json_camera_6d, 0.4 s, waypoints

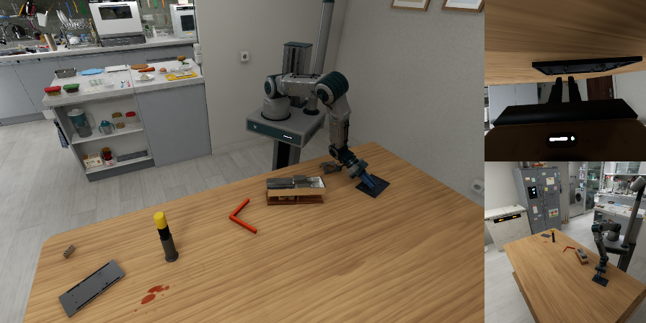R 601 106 1163, 62 76 -20, 70 -42 57, 11. Base. Camera 811, -2 -81 -59
{"arm": {"position": [0.601, 0.106, 1.163], "rotation": [-0.346, 0.498, 0.795, 0.703, -0.424, 0.572], "gripper": 0.011}, "base": [0.000, 0.000, 0.000]}

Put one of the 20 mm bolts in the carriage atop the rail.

{"arm": {"position": [0.607, 0.122, 1.169], "rotation": [-0.339, 0.498, 0.798, 0.704, -0.428, 0.567], "gripper": 0.011}, "base": [0.000, 0.000, 0.000]}
